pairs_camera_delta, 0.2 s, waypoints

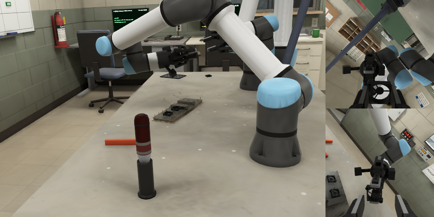R 206 -281 1404, -95 32 2, -27 -85 44, 46. L 124 -238 1416, 98 -19 3, 7 48 87, 32. Camera 463, -5 -95 -31

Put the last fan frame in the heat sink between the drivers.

R: position x=-9 y=-2 z=+11 rotation rx=+2.4 ry=-0.5 rz=-1.3 | L: position x=+1 y=+17 z=+12 rotation rx=-1.7 ry=-3.2 rz=+10.0 grip=-2
